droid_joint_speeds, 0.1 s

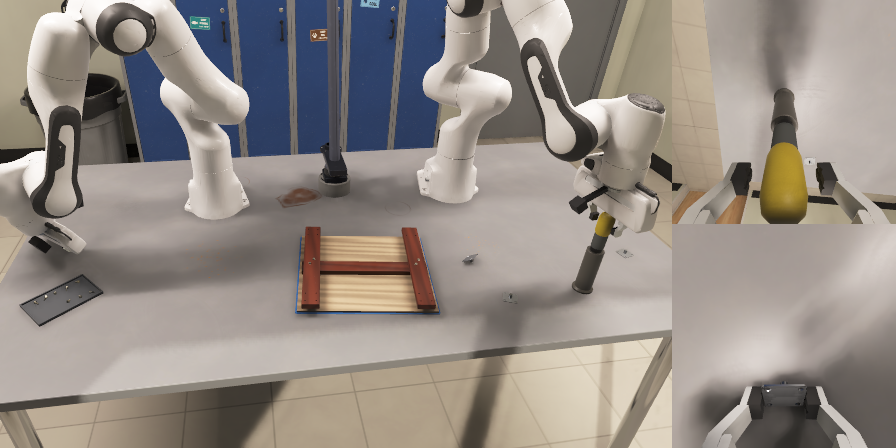R joints -37 30 -24 135 2 43 -22, 223 -735 776, -35 29 -89, 66 75 -1, 33. L joints 48 16 -65 133 20 42 -112, 552 521 952, -1 3 -100, -99 -17 0, 56. Camera 1417 -241 1576, -82 14 -55, 16 99 2

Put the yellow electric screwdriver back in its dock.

[0.00, 0.00, 0.00, 0.00, 0.00, 0.00, 0.00, 0.71, 0.25, -0.23, -0.28, -0.03, -0.32, 0.14, 0.22, 0.30]
